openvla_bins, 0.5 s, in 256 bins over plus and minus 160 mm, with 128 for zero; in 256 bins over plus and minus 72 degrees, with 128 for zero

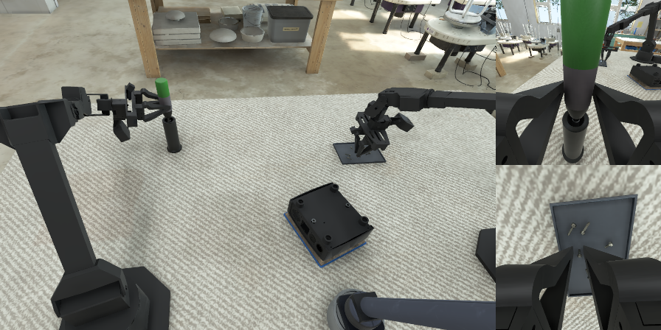R 356 -42 883, -8 69 72, -8 -73 68, 12. L -231 -168 774, 93 -7 37, 31 69 -65, 32. Camera 625, 5 -68 -73

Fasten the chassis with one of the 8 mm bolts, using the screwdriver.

127 134 135 128 128 129 40 131 84 82 128 128 128 107
